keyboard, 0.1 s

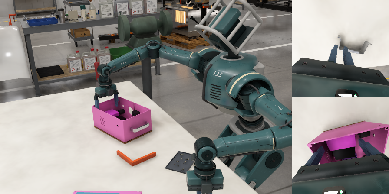R -245 726 1673, -1 100 -1, 76 1 66, 110. L 156 753 896, 0 100 1, 100 0 0, 19. Base. Camera 833, -2 38 93, 100 5 0

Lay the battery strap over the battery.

L> f3 s1
